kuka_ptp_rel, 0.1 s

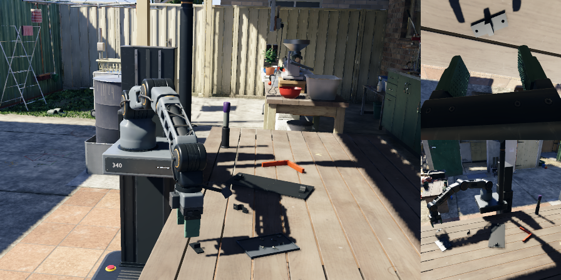R joints -26 68 48 0 65 -86, 620 268 68, 1 -1 -100, 93 37 1, 70. Torso joints 480. Base. Camera 1658 389 571, -97 -6 -25, -7 100 3

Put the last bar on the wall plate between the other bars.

PTP_REL {A1 -0.28, A2 1.46, A3 -1.50, A4 0.19, A5 -0.06, A6 -2.22}
